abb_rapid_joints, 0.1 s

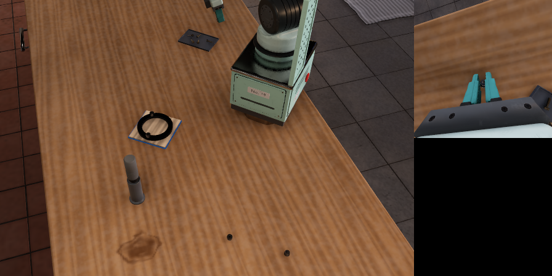R joints 36 65 -3 85 -22 35 -59, 383 -397 784, -20 -17 -96, -65 76 0, 15. Camera -339 1163 1928, 30 -59 -75, -89 -45 0
MoveAbsJ [35.8,64.8,-2.8,85.5,-21.8,35.0,-58.9], vmax, fine, tool0;
g_MoveTo 14.9;

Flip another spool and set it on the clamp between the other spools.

MoveAbsJ [44.6,63.6,4.5,87.5,-19.5,31.2,-66.0], vmax, fine, tool0;
g_MoveTo 9.5;
